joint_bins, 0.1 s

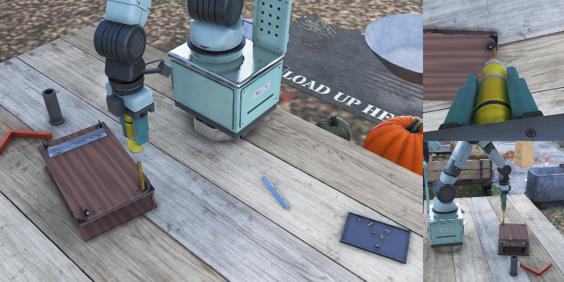R joints -15 24 2 118 0 38 18, 396 84 246, 0 1 -100, 3 100 1, 35. Camera 835 708 871, -56 -51 -66, -67 75 -1

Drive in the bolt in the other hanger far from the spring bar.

131 128 131 128 125 128 116 0
